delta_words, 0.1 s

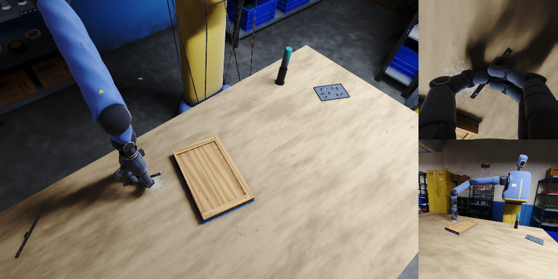R -257 947 509, 0 100 0, -79 0 62, 0, tips 0 -11 158, 15 8 158, -15 12 160. Base. Camera 954, 0 80 60, 100 -1 0

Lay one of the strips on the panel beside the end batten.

R left 1 down 1t500504499i500501500m500495498 B500500500
